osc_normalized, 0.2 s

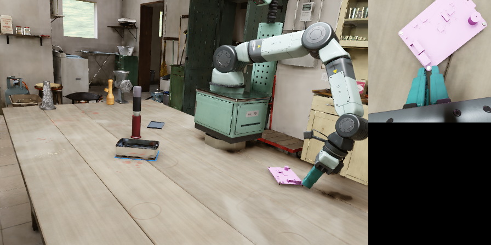R 51 442 21, 18 -34 -92, -89 -45 -1, 10. Camera 884 850 420, -58 -77 -27, -81 58 8

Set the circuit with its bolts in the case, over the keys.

[-0.002, 0.005, 0.024, 0.000, 0.000, 0.000, 0.55]
